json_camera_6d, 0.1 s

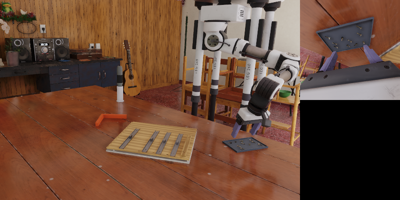R 380 134 1004, -14 79 60, -95 7 -31, 82. Base. Camera 439, 2 -96 -27
{"arm": {"position": [0.380, 0.134, 1.004], "rotation": [0.286, 0.615, -0.735, -0.948, 0.070, -0.311], "gripper": 0.082}, "base": [0.000, 0.000, 0.000]}

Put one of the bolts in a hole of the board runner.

{"arm": {"position": [0.382, 0.132, 1.006], "rotation": [0.012, 0.680, -0.733, -1.000, -0.011, -0.026], "gripper": 0.080}, "base": [0.000, 0.000, 0.000]}
